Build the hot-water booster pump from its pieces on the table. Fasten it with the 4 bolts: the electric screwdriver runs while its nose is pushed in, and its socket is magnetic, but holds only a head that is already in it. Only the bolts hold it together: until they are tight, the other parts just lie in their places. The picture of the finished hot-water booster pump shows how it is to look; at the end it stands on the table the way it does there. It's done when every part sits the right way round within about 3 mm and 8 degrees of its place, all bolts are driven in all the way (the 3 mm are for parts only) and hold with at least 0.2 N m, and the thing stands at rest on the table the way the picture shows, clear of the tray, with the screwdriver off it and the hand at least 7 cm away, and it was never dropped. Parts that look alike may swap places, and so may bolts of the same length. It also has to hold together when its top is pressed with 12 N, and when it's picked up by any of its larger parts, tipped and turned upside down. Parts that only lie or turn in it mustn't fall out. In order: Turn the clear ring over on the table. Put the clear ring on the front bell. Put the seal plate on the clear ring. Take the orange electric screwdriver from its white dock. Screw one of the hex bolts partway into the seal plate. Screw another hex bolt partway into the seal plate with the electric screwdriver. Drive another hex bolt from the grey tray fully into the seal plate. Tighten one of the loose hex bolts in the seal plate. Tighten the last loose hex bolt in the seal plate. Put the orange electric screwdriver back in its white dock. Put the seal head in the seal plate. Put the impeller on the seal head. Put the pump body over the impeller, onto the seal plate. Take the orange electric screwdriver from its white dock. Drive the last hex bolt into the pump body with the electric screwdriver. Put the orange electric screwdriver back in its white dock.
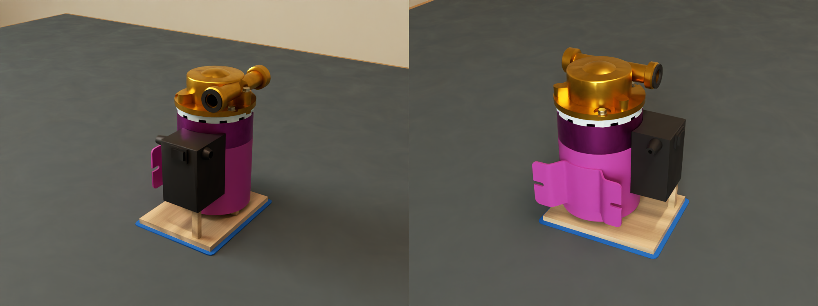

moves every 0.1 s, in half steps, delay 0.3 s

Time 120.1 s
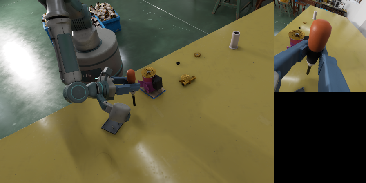C545 R479652410580539545549500413028e416561449

R448520496
R473522500501502498500
R490514502
hold
hold
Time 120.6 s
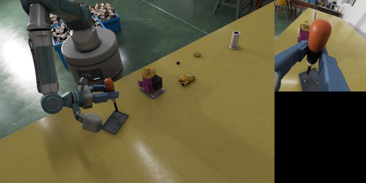C545 R459658407584534541544500410028e403565445

hold
hold
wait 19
R496498500
R492498498
R490498497
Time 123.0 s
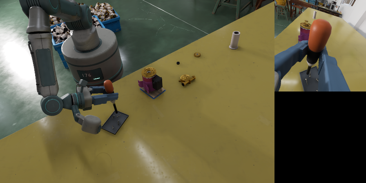C545 R458659407585534541544500410028e402567444

R492498498
R492498498
R490496497
R490496497
R492498498
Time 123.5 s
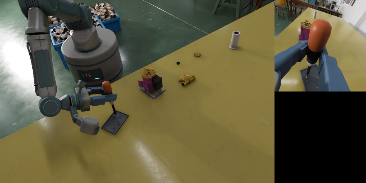C545 R456660406585534541544500410028e401567443

R494502499
R496504500
R497504501
R499502502499500502500
hold
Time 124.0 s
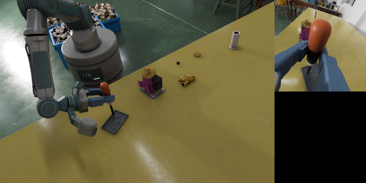C545 R454660405585534541544500410028e400568443

R501500503
hold
R499500502
R499500502
R499500502
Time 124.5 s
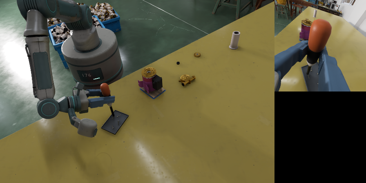C545 R454662405584535541544500410028e400569442

R499496502
hold
hold
hold
hold
